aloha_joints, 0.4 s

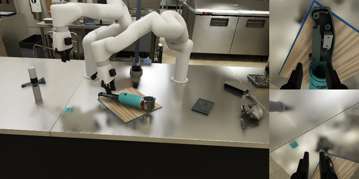R joints 91 64 -130 137 44 94 62, 365 -399 259, 0 1 -100, -87 50 0, 19. L joints 30 44 36 83 -37 74 -34, 425 -133 97, 9 25 -97, -94 33 0, 42. Camera 1468 48 674, -88 -3 -48, -5 100 3
[0.530, 0.763, 0.631, 1.449, -0.642, 1.300, -0.596, 0.48, 1.583, 1.119, -2.263, 2.389, 0.769, 1.648, 1.091, 0.21]

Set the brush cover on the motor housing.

[0.544, 0.737, 0.641, 1.400, -0.617, 1.369, -0.616, 0.79, 1.583, 1.119, -2.263, 2.389, 0.769, 1.648, 1.091, 0.21]
